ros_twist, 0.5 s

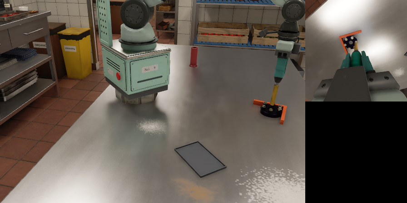R 359 -459 952, 1 -1 -100, -90 -43 0, 33. Camera -540 -1012 1318, 47 76 -46, 85 -53 0

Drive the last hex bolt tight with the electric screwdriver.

twist: {linear: {x: 0.018, y: -0.014, z: -0.007}, angular: {x: 0.00, y: 0.00, z: 0.00}}
gripper: {position: 0.000}
